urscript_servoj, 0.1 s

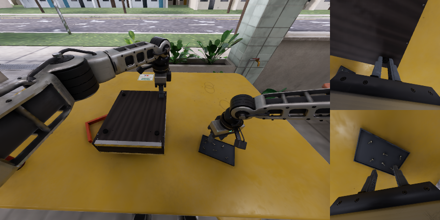R joints 100 55 -124 120 -103 62 -126, 377 -226 51, 8 2 -100, -23 97 0, 45. L joints 89 1 -88 46 -92 91 -45, 566 18 155, 0 0 -100, 100 0 0, 16. Torso joints 371. Base. Head 0 45. Camera 121 0 486, 71 0 -71, 0 -100 0
servoj([1.7412, 0.9628, -2.1658, 2.0925, -1.7963, 1.0770, -2.2051]) # right
rq_move(150) # right
servoj([1.5562, 0.0226, -1.5404, 0.8102, -1.6010, 1.5823, -0.7837]) # left
rq_move(217) # left
set_torso([0.371])
set_base([0.000, 0.000, 0.0000])
set_head([0.0004, 0.7871])

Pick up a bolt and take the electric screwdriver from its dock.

servoj([1.7333, 0.9716, -2.1712, 2.0843, -1.7972, 1.0463, -2.3769]) # right
rq_move(155) # right
servoj([1.5560, 0.0219, -1.5402, 0.8085, -1.6005, 1.5828, -0.7846]) # left
rq_move(226) # left
set_base([0.000, 0.000, -0.0001])
set_head([0.0031, 0.7871])
